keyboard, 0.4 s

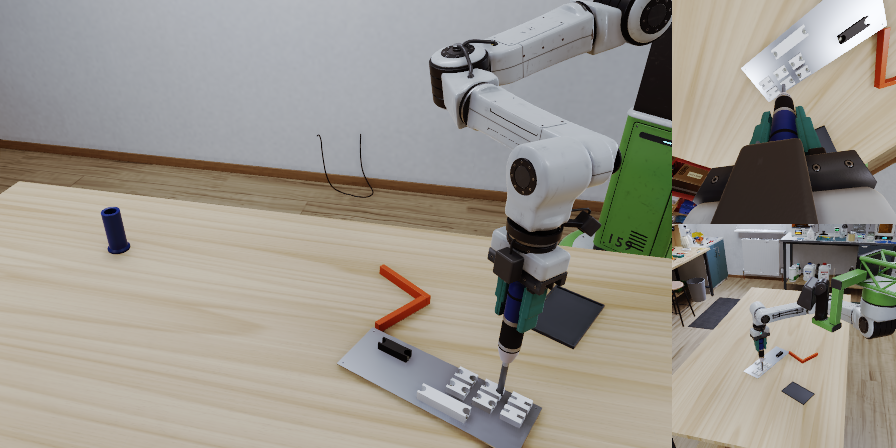R 253 545 633, -1 100 -1, -50 0 86, 33. Base. Camera 721, 0 53 85, 100 0 0

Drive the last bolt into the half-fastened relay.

> a1 f1 x18
